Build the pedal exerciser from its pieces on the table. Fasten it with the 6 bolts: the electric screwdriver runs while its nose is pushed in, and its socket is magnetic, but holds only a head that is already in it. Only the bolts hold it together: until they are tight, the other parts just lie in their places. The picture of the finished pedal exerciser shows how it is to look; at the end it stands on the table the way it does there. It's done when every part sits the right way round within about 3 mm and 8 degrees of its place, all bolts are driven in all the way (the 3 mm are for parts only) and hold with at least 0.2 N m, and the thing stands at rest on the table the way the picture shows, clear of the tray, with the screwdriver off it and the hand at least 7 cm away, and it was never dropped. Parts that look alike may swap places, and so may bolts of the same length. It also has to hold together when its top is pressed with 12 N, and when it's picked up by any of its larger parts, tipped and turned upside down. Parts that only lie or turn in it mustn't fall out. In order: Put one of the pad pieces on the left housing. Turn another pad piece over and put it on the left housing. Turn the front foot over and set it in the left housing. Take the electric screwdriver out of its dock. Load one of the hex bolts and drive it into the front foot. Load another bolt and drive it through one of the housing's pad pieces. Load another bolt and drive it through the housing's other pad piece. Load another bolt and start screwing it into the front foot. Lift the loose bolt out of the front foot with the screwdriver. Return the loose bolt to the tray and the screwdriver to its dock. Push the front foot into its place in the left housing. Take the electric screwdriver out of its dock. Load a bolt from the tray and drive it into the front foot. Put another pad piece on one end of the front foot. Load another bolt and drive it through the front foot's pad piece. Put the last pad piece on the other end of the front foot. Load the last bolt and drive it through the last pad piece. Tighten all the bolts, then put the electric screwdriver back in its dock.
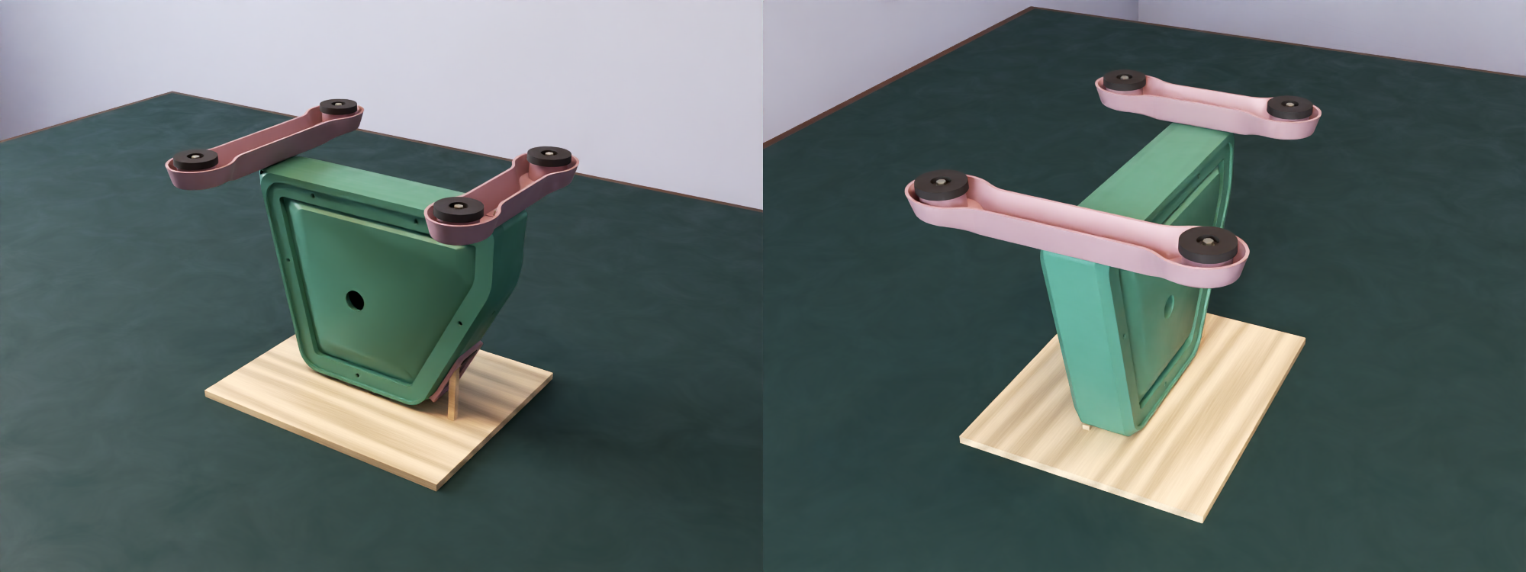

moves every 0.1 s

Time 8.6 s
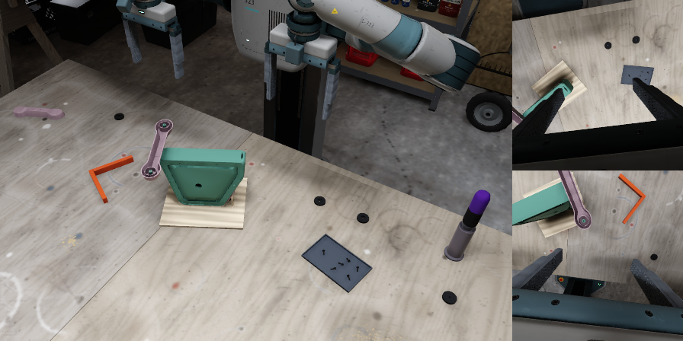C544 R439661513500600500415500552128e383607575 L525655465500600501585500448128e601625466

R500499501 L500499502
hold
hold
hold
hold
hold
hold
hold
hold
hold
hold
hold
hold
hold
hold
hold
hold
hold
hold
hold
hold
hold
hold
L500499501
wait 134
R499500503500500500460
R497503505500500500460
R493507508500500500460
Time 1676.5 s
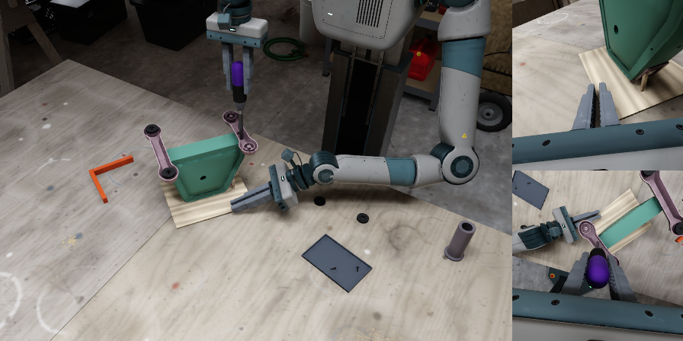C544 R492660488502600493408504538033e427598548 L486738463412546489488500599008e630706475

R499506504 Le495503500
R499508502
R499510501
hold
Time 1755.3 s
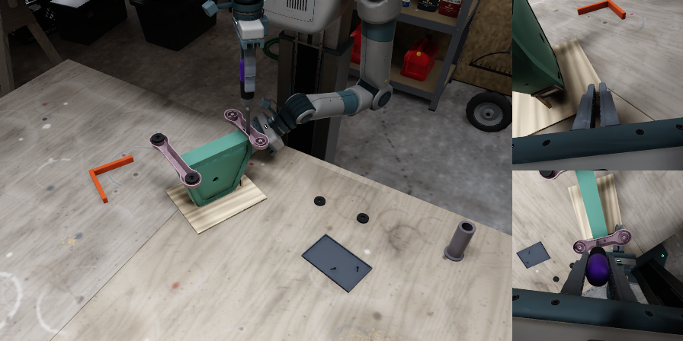C544 R497660492500600494478506597033e420586532 L480738506422558476471500596008e598719573

hold
hold
hold
hold
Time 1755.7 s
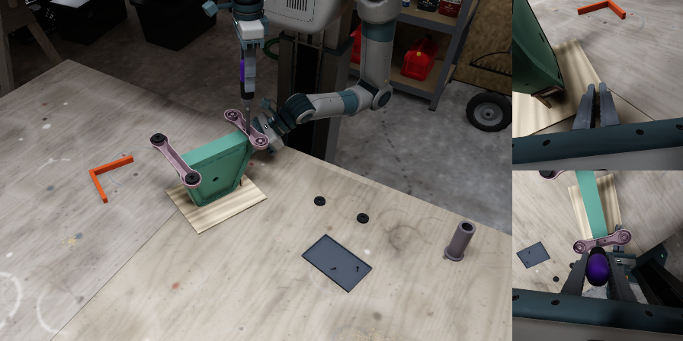C544 R497660492500600494478506597033e421586532 L480738506422558476471500596008e598719573

hold
hold
hold
hold
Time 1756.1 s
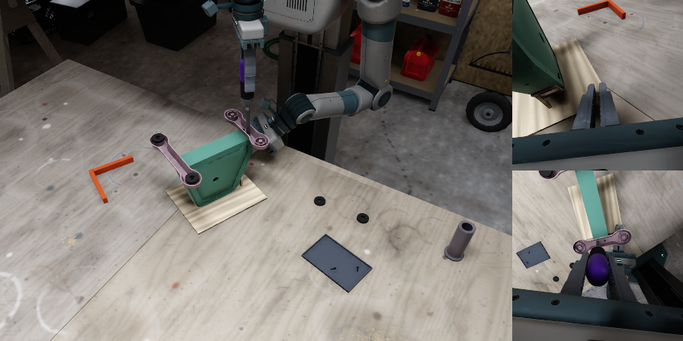C544 R497660492500600494478506597033e420586532 L480738506422558476471500596008e598719573

hold
hold
hold
hold
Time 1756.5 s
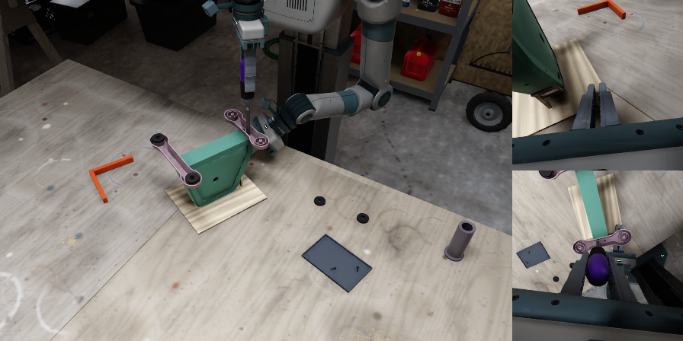C544 R497660492500600494478506597033e421586532 L480738506422558476471500596008e598719573

R499499501
L502516502
L502518502
L502520502
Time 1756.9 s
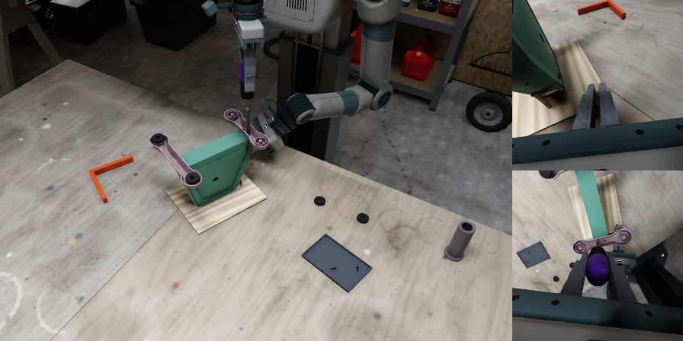C544 R497660492500600494478506597033e420586532 L480738506422558476471500596008e598719573

L502522502
L503524503
L503525503
L503526503502500494500
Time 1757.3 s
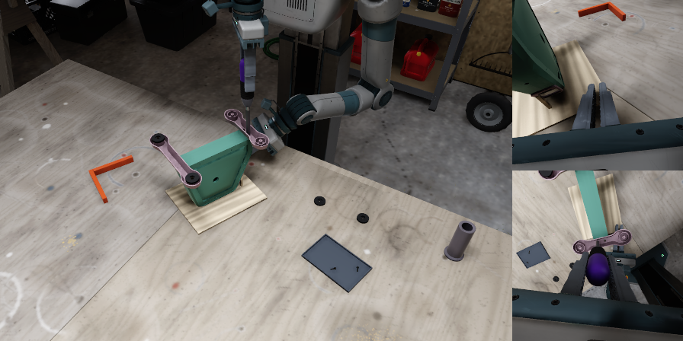C544 R497660492500600494478506597033e420586532 L480738506421556476471500596008e598719573

hold
hold
hold
R499500500
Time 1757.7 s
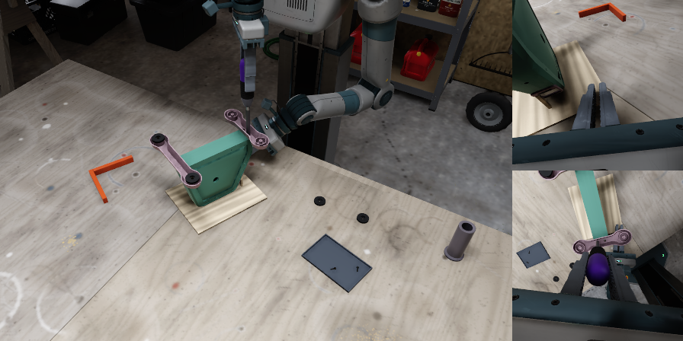C544 R497660492500600494478506597033e420586532 L480738506421556475470500596008e599719574

R499499500
hold
hold
hold
